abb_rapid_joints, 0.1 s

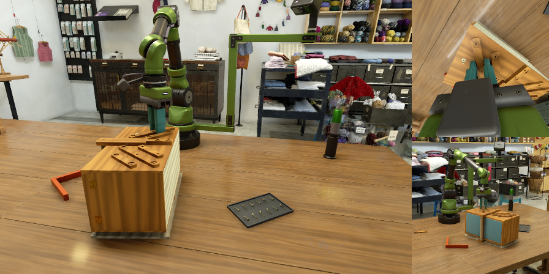R joints 17 10 26 107 -26 75 -155, 363 42 185, -1 0 -100, 57 82 0, 19. Camera 1021 324 400, -93 -19 -33, -21 98 1
MoveAbsJ [16.7,10.2,25.9,107.5,-26.2,75.4,-155.0], vmax, fine, tool0;
g_MoveTo 19.0;

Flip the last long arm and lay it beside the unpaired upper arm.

MoveAbsJ [16.7,10.2,25.9,107.5,-26.1,75.3,-155.0], vmax, fine, tool0;
g_MoveTo 30.1;
